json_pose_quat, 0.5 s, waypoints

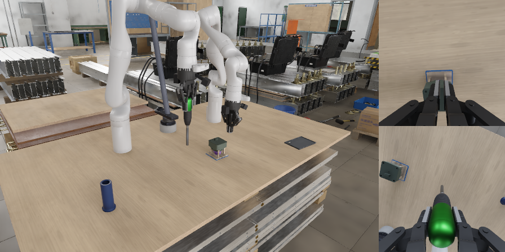R 436 -209 317, 2 1 -100, 34 -94 0, 32. L 419 77 135, -1 -3 -100, 100 -9 -1, 6. Camera 1219 -855 645, -71 59 -38, 64 77 1
{"right": {"position": [0.436, -0.209, 0.317], "rotation": [0.004, -0.985, -0.172, -0.012], "gripper": 0.032}, "left": {"position": [0.419, 0.077, 0.135], "rotation": [0.008, 0.739, 0.673, -0.013], "gripper": 0.006}}

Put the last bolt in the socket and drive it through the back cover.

{"right": {"position": [0.435, -0.209, 0.318], "gripper": 0.023}, "left": {"position": [0.498, 0.257, 0.101], "rotation": [0.032, 0.776, 0.628, -0.045], "gripper": 0.008}}
